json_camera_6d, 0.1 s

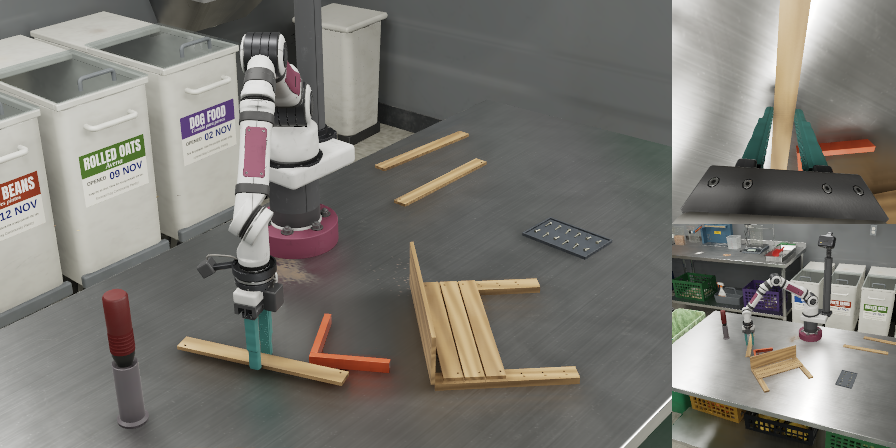R -122 212 1631, 3 89 46, 38 -43 82, 30. Camera 952, -3 -89 -45
{"arm": {"position": [-0.122, 0.212, 1.631], "rotation": [-0.923, -0.153, 0.352, 0.383, -0.434, 0.815], "gripper": 0.030}}

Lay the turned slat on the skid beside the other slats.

{"arm": {"position": [-0.102, 0.183, 1.618], "rotation": [-0.902, -0.180, 0.392, 0.431, -0.419, 0.799], "gripper": 0.026}}
